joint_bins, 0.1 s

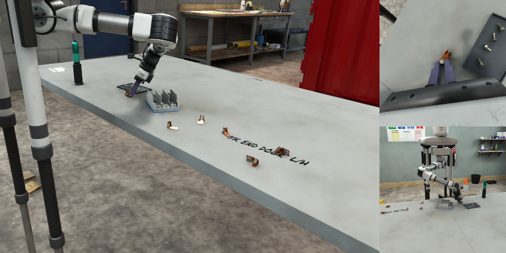R joints 51 87 -109 108 -68 67 -87, 620 99 784, -34 36 -87, 70 71 1, 11. Torso joints 640. Base. Camera -193 -1081 1210, 65 65 -38, 72 -69 4

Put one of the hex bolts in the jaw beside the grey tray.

127 124 128 122 134 133 123 0 128 128 128 128
